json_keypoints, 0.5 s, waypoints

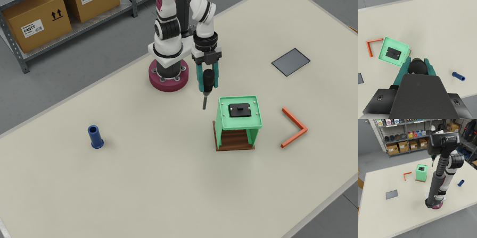R 346 -98 1133, 31 -11 -95, -30 -95 1, 36. Camera 899 -643 2135, -43 33 -84, 61 79 0
{"arm": {"points": [309.1, -84.5, 1246.3, 354.4, -71.5, 1132.5, 337.5, -124.5, 1133.3]}}

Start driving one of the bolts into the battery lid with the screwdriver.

{"arm": {"points": [348.2, -1.6, 1231.6, 391.3, 0.7, 1119.1, 387.7, -19.4, 1119.2]}}
